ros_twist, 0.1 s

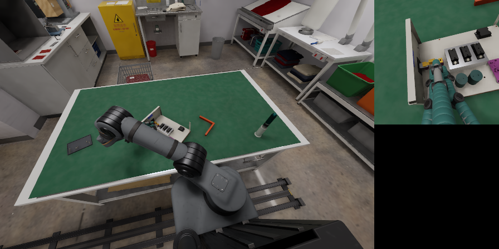R 569 279 86, 58 -60 -56, -43 -80 41, 9. Base. Camera 12 153 772, 58 -13 -80, -22 -98 0

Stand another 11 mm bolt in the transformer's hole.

twist: {linear: {x: -0.004, y: 0.003, z: -0.013}, angular: {x: -0.10, y: -0.07, z: 0.00}}
gripper: {position: 0.007}
cmd_vel: {linear: {x: 0.000, y: 0.000}, angular: {z: 0.00}}
